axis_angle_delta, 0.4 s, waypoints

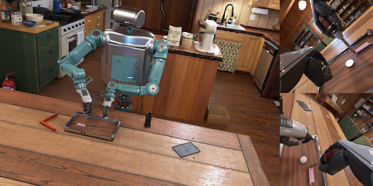R 564 -125 140, -5 -3 -100, 72 70 -6, 26, tips 15 25 124, 23 66 125, 6 65 124. L 507 -25 73, 42 7 -91, -90 -14 -42, 2, tips 18 -34 106, 18 -60 108, 6 -43 74. Base. Camera 1770 306 911, -89 -9 -44, -16 98 12

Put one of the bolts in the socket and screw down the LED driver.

right position: -0.1 -0.2 0.0; rotation: 0.51 -0.86 -0.01 0.6; gripper: 1.1; thumb: 0.3 3.1 -1.1; index: -0.2 -1.4 -0.5; middle: 0.0 -1.4 -0.6
left position: 0.0 0.0 0.0; rotation: -0.07 -0.81 -0.58 0.1; thumb: 0.0 0.0 0.0; index: 0.0 0.0 0.0; middle: 0.0 0.0 -0.1
base: 0.0 0.0 0.0
